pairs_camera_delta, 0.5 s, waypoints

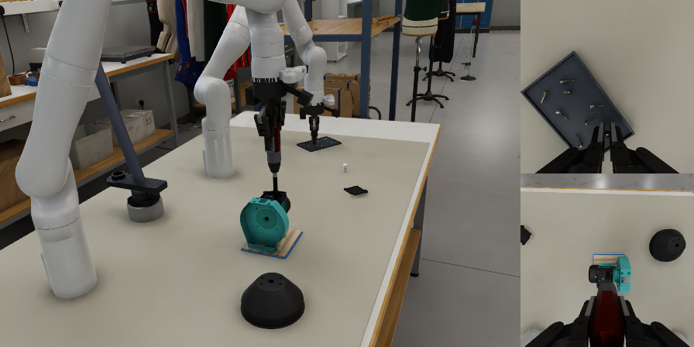R 28 -78 1028, 6 92 39, -40 38 -83, 30. L 207 -133 1715, 6 92 39, -11 40 -91, 6. Camera 605, -6 -92 -39

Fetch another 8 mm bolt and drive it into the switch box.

R: position x=+0 y=+0 z=+0 rotation rx=+0.1 ry=+0.0 rz=-0.1 grip=-30 | L: position x=+4 y=+0 z=+1 rotation rx=-1.8 ry=-29.6 rz=-12.5 grip=-6
